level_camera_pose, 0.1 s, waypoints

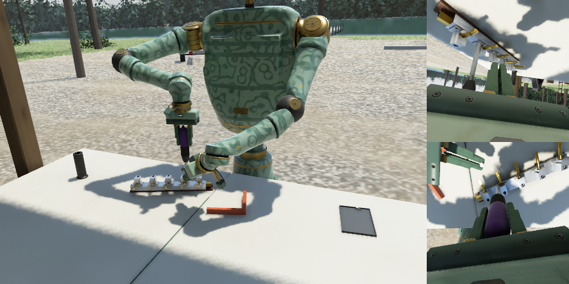R -123 417 1116, 0 100 -1, -98 0 22, 33. L -113 517 1030, -53 63 57, -73 0 -68, 3. Base. Camera 618, -1 35 94, 100 4 0
R469604529500600499402500522033 L472629508447563557427500432003 B500500500

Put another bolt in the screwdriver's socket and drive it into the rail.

R469605529500600499403500522000 L472629507448563557426499433000
